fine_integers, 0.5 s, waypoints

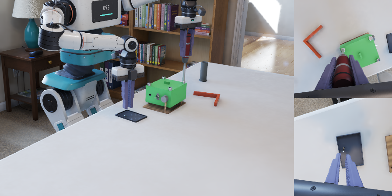R 426 -225 60, 0 0 -100, 42 91 0, 14. L 539 73 242, 0 0 -100, -29 -96 0, 34. Camera 1226 -1449 615, -47 81 -34, 86 51 3
42580,-22525,6030,6713,30669,51,1426,53857,7270,24234,-31063,4627,71,3378

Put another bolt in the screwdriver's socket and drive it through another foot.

42603,-22530,6007,6715,30674,49,1426,53918,7279,23989,-31057,4661,30,0
